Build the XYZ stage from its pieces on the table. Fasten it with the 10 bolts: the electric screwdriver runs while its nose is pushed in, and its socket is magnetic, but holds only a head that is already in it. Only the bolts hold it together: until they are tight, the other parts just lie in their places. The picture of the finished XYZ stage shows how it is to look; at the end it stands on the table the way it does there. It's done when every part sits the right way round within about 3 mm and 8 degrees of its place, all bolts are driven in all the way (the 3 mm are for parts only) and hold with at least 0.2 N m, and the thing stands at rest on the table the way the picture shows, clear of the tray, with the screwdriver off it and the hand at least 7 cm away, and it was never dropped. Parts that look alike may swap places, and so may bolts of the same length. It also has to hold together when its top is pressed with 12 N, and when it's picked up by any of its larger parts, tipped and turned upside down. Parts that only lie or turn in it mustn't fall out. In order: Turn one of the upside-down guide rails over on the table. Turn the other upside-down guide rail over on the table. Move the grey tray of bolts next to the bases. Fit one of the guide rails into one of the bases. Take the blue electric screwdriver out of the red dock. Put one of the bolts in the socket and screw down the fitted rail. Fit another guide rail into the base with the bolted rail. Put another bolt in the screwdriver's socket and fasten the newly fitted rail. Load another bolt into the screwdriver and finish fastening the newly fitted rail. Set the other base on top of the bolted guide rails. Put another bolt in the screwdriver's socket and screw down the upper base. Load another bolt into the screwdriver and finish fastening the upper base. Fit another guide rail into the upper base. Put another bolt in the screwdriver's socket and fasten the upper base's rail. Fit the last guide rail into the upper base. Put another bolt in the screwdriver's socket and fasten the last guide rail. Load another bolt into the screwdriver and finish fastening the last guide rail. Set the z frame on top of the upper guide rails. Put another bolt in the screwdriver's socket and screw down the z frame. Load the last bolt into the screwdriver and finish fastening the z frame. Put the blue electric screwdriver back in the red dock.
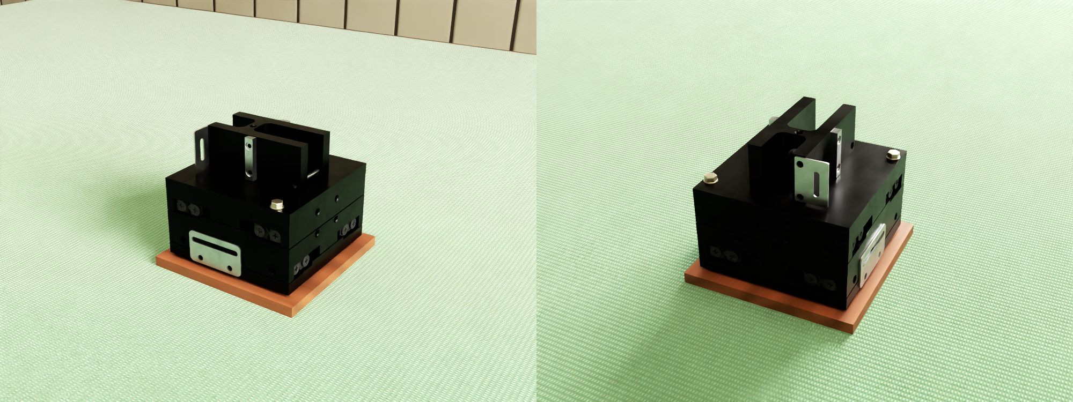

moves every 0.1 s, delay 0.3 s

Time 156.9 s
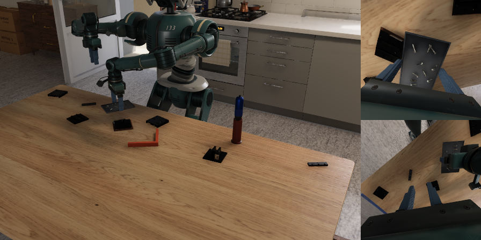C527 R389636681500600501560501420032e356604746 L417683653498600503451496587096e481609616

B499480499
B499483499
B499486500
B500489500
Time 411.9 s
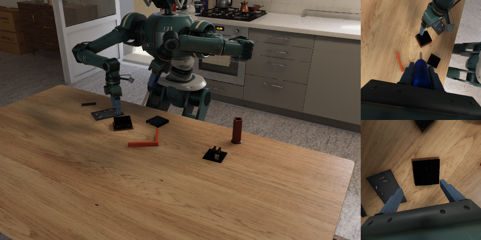C527 R421679632503600498542497409091e371625693 L469633602463588530542487590035e562597603

R465512519495477498460
R473515516496481498460
R483519510497488499463
R492521505499494499500
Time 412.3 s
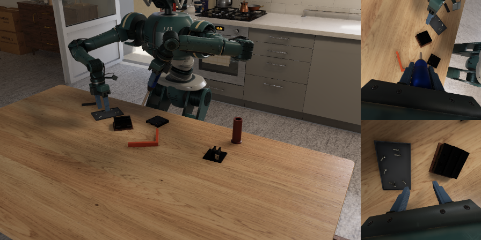C527 R402684642511599493575487435050e361625716 L469633602463588530542487590035e562597603

R497518501500498500500
R499513500
R500506500
hold
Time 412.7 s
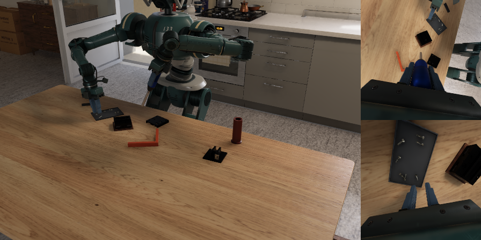C527 R396691646514599492584484448014e360627721 L469633602463588530542487590035e562597603

R500500500
hold
hold
hold
hold
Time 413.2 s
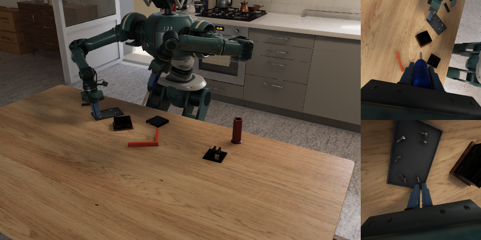C527 R396694646514599492584484447007e360628721 L469633602463588530542487590035e562597603

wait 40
R501501501
R502502503500499500500
R502503505
R502503505500499500500
R503503505500499500500
R503503504
R501504502500499500500
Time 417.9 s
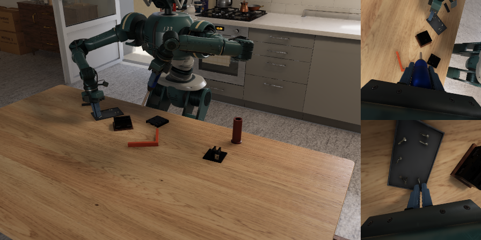C527 R397695647514599492584484448007e360628722 L469633602463588530542487590035e562597603

R500504501
R500504501
R500503500
R500502500
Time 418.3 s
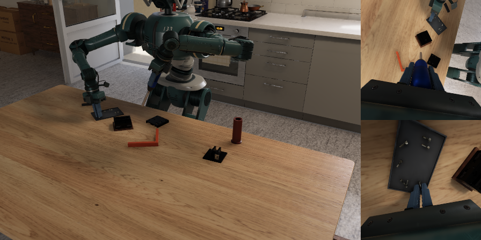C527 R397696648514599492585484449007e360628723 L469633602463588530542487590035e562597603

R500501500
R500502501
hold
R500500500
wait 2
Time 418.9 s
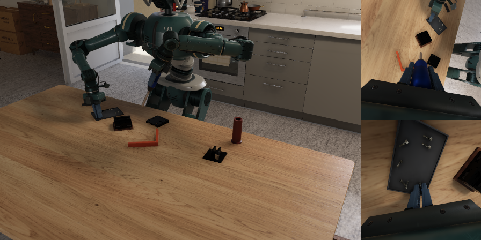C527 R397697648514599492585484450007e360629723 L469633602463588530542487590035e562597603

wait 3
R500500501500500500503
R500500501500500500503
R500500501500500500503
R500501500501500503497
R499501500504500506500
R499501500506500509500
